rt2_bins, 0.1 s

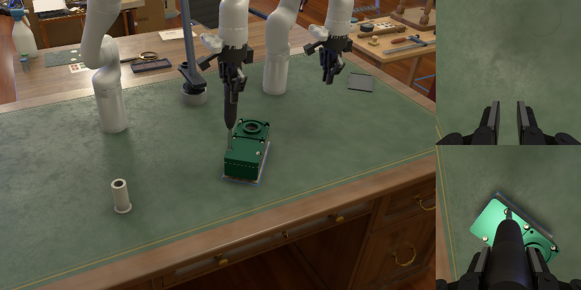R 444 -56 278, 0 -1 -100, -100 0 0, 35. L 385 318 221, 0 0 -100, -99 16 0, 17. Camera 1319 -482 829, -73 32 -60, 40 91 0

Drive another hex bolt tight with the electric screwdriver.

0 128 127 139 128 128 128 179 128 128 128 128 128 128 203
